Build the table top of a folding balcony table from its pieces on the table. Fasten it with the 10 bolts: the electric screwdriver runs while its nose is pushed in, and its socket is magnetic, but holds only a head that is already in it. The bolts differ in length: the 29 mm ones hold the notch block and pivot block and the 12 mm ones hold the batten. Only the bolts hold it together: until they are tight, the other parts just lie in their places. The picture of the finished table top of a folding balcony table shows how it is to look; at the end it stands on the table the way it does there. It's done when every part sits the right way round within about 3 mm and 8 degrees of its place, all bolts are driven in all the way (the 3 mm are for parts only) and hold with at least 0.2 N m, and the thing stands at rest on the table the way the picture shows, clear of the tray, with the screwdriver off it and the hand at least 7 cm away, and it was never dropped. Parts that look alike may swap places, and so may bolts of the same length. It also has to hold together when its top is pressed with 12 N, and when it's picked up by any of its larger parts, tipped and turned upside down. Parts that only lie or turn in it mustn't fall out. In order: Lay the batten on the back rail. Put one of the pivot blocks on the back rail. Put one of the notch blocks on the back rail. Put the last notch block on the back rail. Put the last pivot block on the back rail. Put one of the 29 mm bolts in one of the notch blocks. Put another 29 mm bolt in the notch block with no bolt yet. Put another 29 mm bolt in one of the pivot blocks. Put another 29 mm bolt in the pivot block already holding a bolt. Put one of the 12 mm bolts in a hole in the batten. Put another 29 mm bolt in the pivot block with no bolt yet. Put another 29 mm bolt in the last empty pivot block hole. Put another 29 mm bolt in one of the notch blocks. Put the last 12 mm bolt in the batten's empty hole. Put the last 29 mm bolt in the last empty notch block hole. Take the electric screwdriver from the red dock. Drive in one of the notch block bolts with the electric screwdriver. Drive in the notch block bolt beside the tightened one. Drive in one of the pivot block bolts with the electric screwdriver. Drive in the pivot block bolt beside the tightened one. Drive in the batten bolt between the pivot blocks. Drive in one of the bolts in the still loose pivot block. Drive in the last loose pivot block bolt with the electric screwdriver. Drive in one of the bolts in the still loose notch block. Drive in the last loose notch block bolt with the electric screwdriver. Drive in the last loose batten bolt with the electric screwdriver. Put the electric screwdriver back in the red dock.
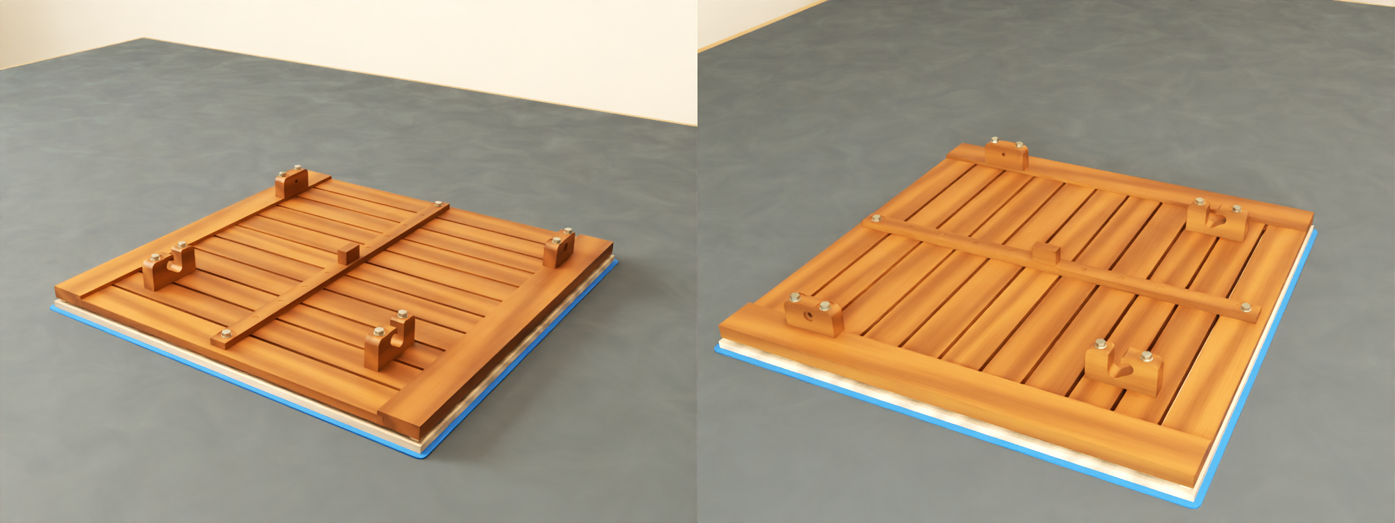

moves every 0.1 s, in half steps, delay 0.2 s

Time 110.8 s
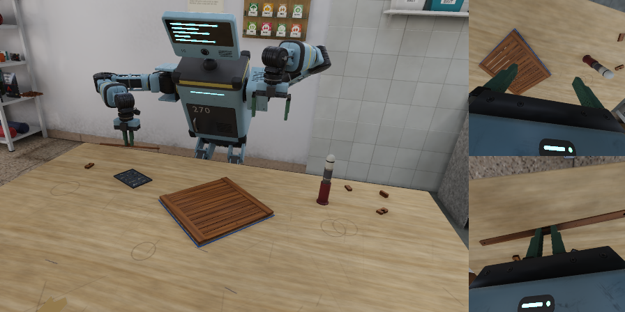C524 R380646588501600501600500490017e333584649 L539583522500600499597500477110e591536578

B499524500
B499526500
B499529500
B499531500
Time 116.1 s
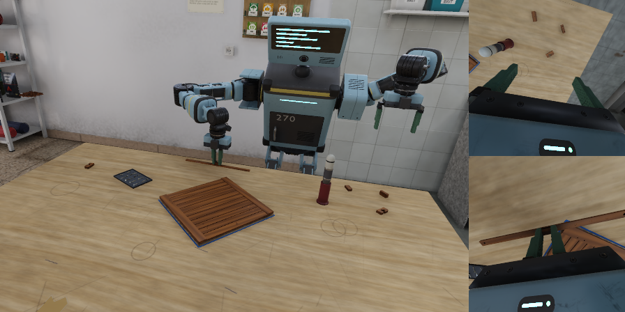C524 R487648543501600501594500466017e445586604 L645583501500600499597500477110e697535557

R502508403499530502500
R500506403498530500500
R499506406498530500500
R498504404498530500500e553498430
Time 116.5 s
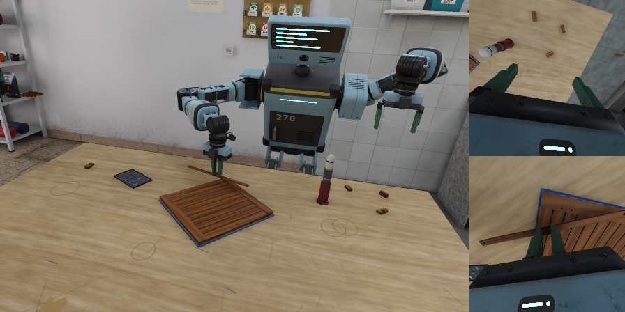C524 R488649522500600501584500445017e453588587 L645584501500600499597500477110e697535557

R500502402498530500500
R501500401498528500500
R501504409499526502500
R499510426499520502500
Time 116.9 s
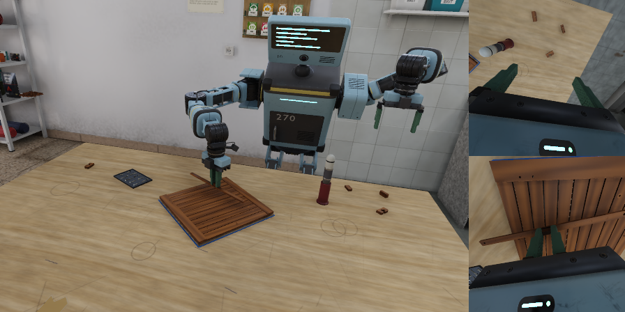C524 R488650503501600501571500430017e463588575 L645583501500600499597500477110e697535557

R498516447498514500500
R498518472498508500500
R498516490
hold
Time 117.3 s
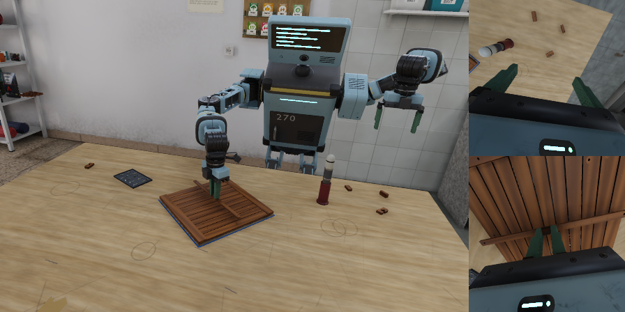C524 R488653486501600501558500419017e480590562 L645584501500600499597500477110e697535557

hold
R500500500
hold
hold
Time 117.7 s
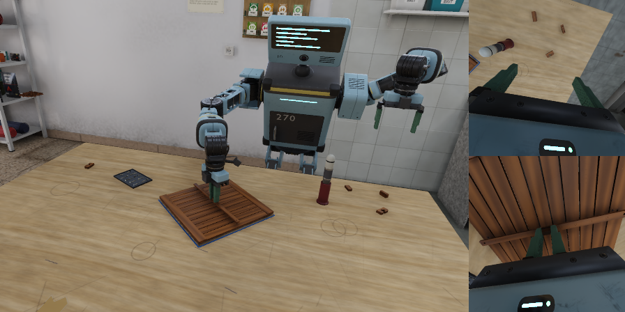C524 R488654486500600500558500419017e480591562 L645583501500600499597500477110e697535557

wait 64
R500504502
R502508501501500498500
R502510501
R502510500
R502508501
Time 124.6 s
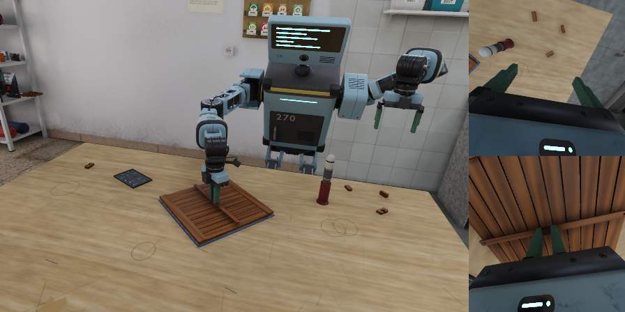C524 R489656486501600501558500419017e480591562 L645583501500600499597500477110e697535557

R502506501
R500504500
R500504500
R500504500
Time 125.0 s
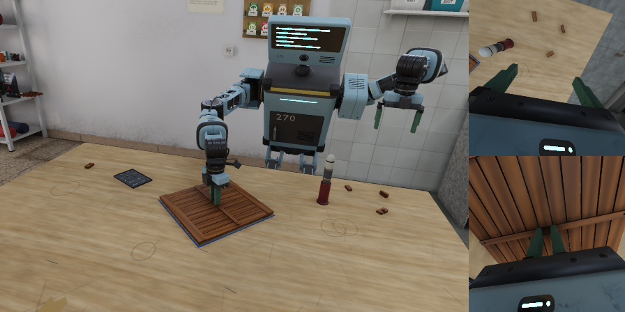C524 R489657486501600501558500419017e481592562 L645583501500600499597500477110e697535557

R500500500
hold
hold
hold
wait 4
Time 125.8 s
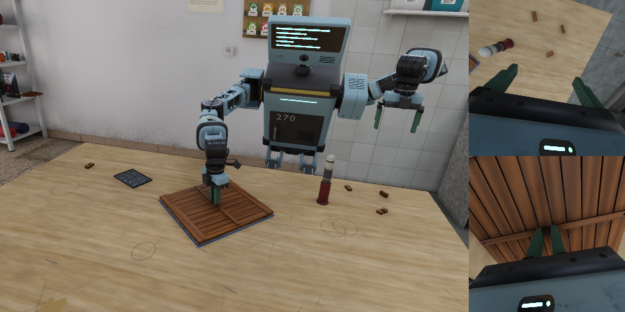C524 R489657486501600501558500419017e481592562 L645583501500600499597500477110e697535557

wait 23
R500500500500500500515
R500500498500500500512
hold
hold
R500500500500500500503
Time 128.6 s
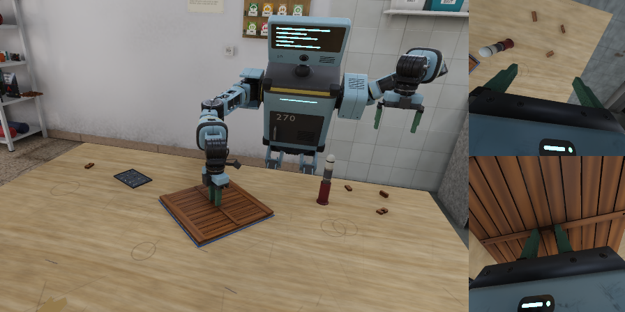C524 R489657486501600501558500419029e481592562 L645583501500600499597500477110e697535557

hold
hold
R500492500
R500480500
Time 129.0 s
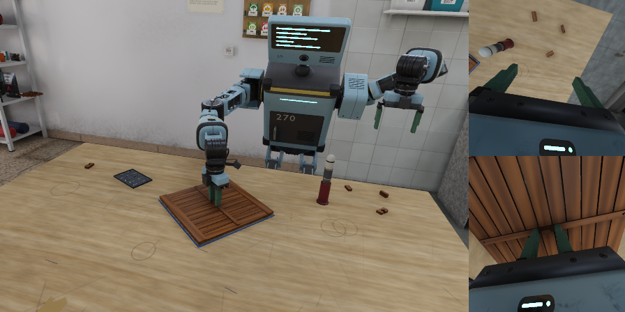C524 R489657486501600501558500419032e481592562 L645583501500600499597500477110e697535557

R500466500
R500456500
R500462502
R502476501
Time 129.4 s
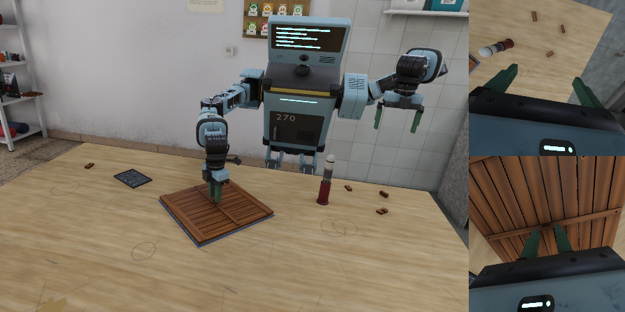C524 R489650486501600501558500419032e480589562 L645583501500600499597500477110e697535557

R502488500
hold
hold
hold
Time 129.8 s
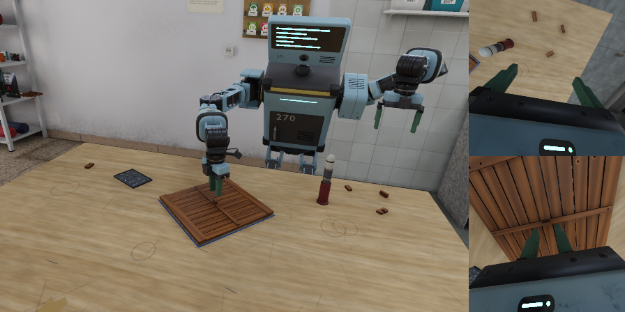C524 R489647486501600501558500419032e479587562 L645583501500600499597500477110e697535557

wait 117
R500494500
R500484502
R495476515
R487470542
R481470566
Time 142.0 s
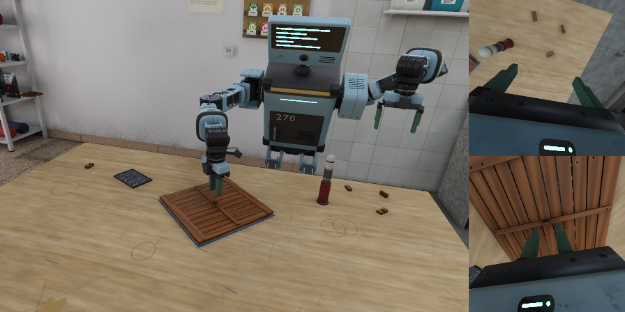C524 R489646486501600501558500419032e479587562 L645584501500600499597500477110e697535557

R482478582
R486484590
R488484589
R484482590
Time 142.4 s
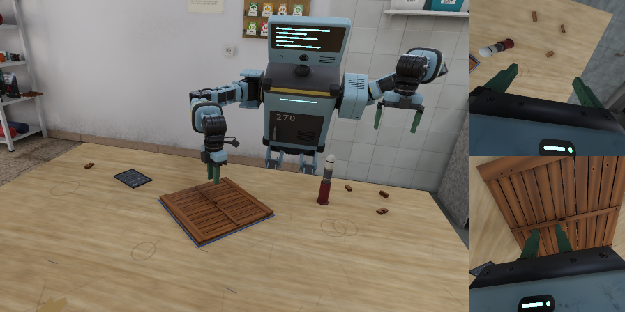C524 R486640499501600500558500419032e465584573 L645583501500600499597500477110e697535557

R480484591
R478484591
R479486587
R482488574
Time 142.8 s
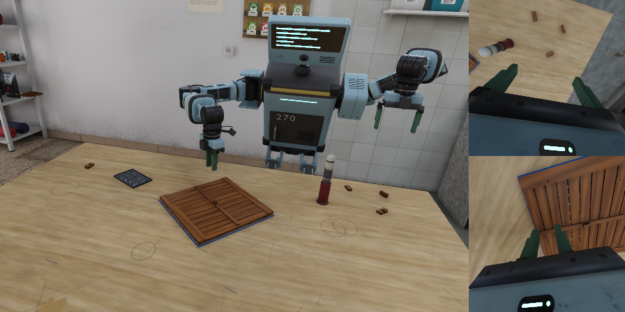C524 R482636521501600500558499419032e449583594 L645583501500600499597500477110e697535557

R486494561
R490496545
R496496528
R499498515e496492511
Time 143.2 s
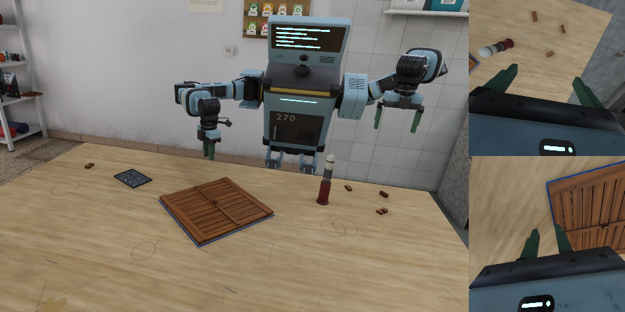C524 R478634536501600500558500419032e444582606 L645583501500600499597500477110e697535557

R499500506
hold
R500500500
hold
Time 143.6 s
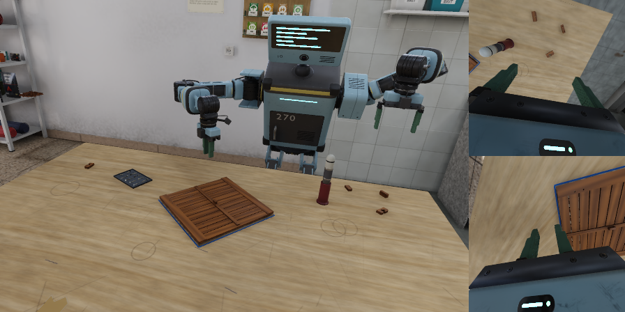C524 R478633539501600501558500419032e443581607 L645583501500600499597500477110e697535557

hold
L504504499500502500500
L514514499498504500500
L529530499499508502500
L541544499497514503500e533524519
L548558501495518503500e539528526
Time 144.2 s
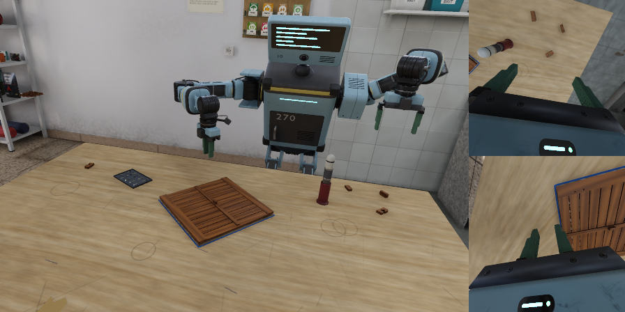C524 R478633539501600501558500419032e443581607 L646585501500600499597500475110e698536557

L551570507495524505500e548540530
L549586515496530507500e553554533
L542598521494534510500e556564536
L530606530493540514500e554572539
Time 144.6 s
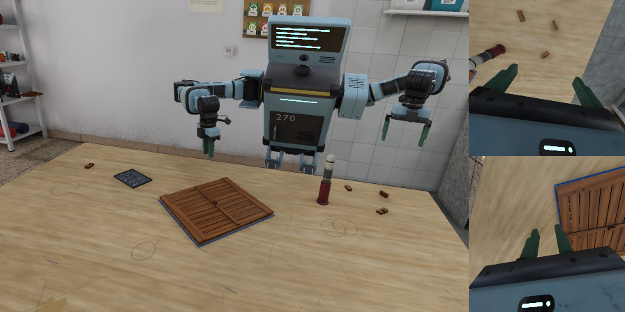C524 R478633539501600501558500419032e443582607 L657600502495600496591502459110e710546564

L511610538492544516500e548578538
L488610546490548519500e542586537
L467604551487550522500e535592535
L447592555485550522500
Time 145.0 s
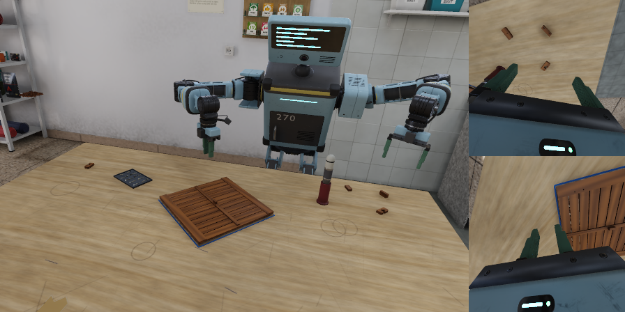C524 R478633539501600501558500419032e443582607 L662623509483598493574508433110e720563572

L433578557483548524500
L425564557484546526500e510588524
L422546551482542527500e505582521
Re500496500 L425530546481536523500e500572516
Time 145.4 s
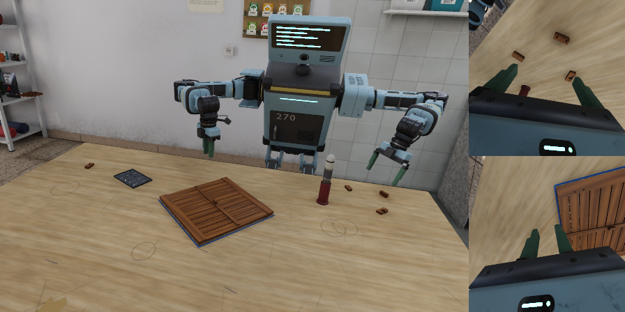C524 R478633539501600501558500419032e443582607 L650643521463592492542509410110e725582578

L433516538484530520500
L448510531488522517500
L466508520493514512500
L484502510
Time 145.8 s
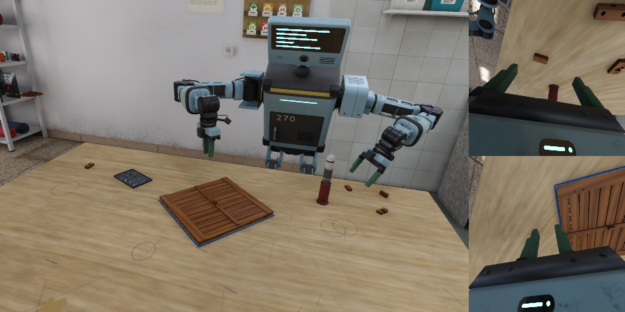C524 R478633539501600501558500419032e443581607 L635649530446584493516501401110e724595581

hold
hold
hold
hold
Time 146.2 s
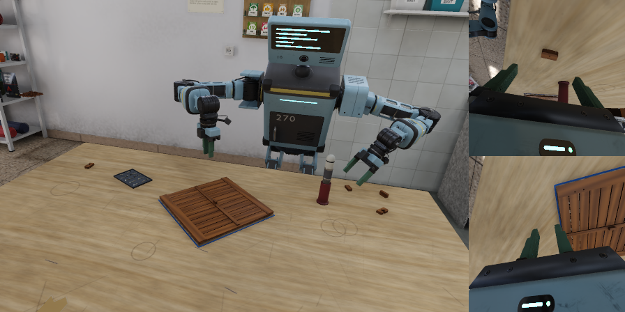C524 R478633539501600501558500419032e443581607 L632649532443582493512500401110e724596581

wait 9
L500506500
L498514500500500500481
L500526502
L502536501500500500460
L500538502500500500469
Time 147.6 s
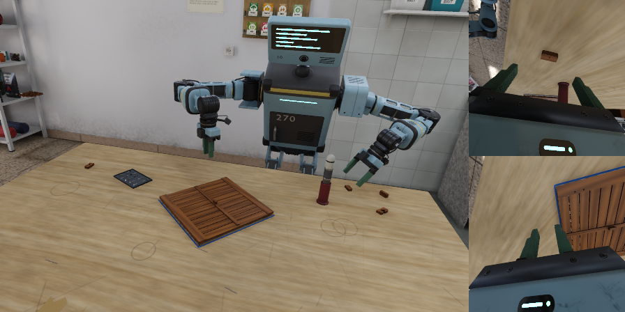C524 R478633539501600501558500419032e443581607 L632651532443582493512500401100e724599582

L500534500500500500468
L500526500
L500518500
L500510498
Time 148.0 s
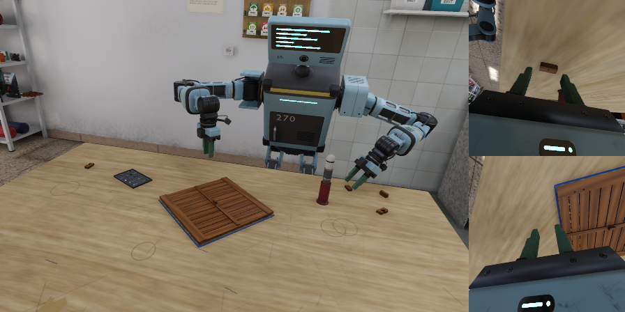C524 R478633539501600501558500419032e443581607 L632659532443582493512500401047e723604583

hold
L500502500
L500502502500500500480
hold
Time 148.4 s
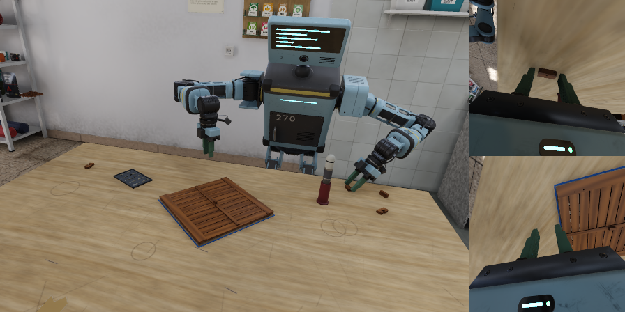C524 R478633539501600501558500419032e443581607 L632661532443582493512500401047e722606583

hold
hold
hold
hold
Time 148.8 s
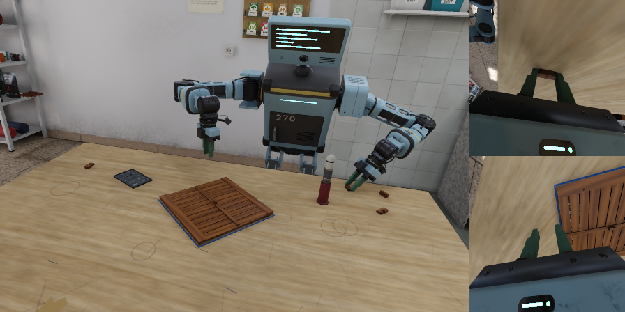C524 R478633539501600501558500419032e443581607 L632661532443582493512500401035e722606584

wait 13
L500494500
L500482500
L502464500
L502440500
L500422502e509446494
L500416502e505478505
